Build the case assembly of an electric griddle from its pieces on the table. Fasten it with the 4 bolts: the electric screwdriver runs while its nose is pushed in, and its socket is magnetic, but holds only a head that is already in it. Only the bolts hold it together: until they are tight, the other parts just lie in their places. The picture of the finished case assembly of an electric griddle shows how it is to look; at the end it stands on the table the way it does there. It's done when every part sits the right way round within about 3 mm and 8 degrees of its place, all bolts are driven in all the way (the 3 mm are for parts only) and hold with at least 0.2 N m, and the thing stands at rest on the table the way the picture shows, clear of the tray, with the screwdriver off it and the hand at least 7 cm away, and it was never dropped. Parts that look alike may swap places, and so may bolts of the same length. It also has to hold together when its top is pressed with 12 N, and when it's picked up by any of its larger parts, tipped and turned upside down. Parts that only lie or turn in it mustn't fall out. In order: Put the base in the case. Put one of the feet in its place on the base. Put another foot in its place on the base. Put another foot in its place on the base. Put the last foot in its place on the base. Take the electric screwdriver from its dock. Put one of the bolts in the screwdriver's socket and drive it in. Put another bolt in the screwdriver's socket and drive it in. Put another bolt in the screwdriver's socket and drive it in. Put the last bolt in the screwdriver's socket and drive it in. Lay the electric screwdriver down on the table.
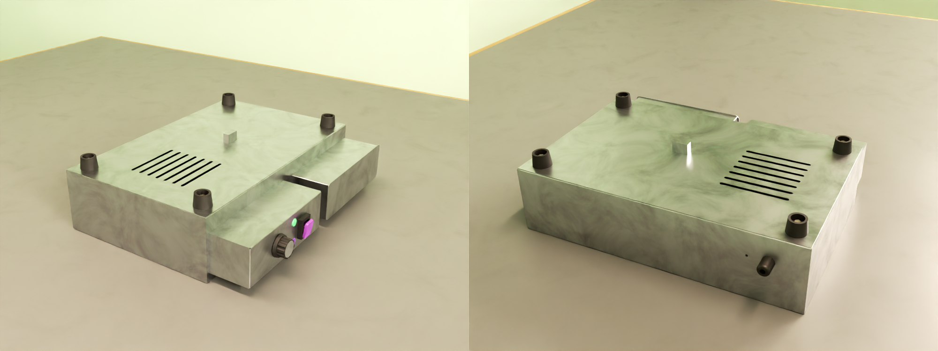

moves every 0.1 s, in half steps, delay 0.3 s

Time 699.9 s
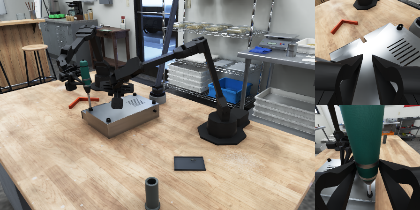C524 R418591514570530436434496425037 L446609521473569567596514524018

L477534488471502512500
L482524495483502509500
L490512501
L494504504496502504500
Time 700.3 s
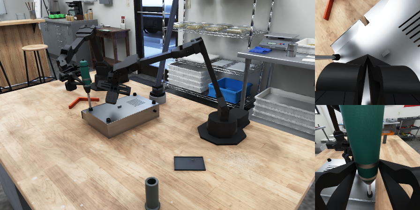C524 R418591514570530436434496425037 L442616518471586542596525513000

hold
L498492504
hold
hold
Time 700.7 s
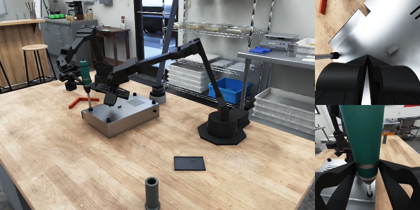C524 R418591514570530436434496425037 L440621517470588536595529510000

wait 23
L496490504
L496492502
L496496502500500502500
L496498500
L494500500
L494500500
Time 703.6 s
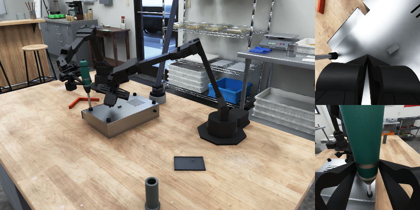C524 R418591514570530436434496425037 L440622517470588536595528510000

L496502498500500500500
L500506498500500498500
L504512496498500496500
L508518497
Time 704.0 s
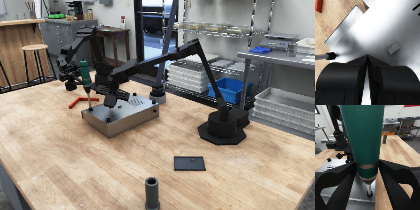C524 R418591514570530436434496425037 L440623517471589536596527510000

L510524497499502492500
R506460502 L514532495497502490500
R506468502492500497500 L514534495
R504476500494500498500
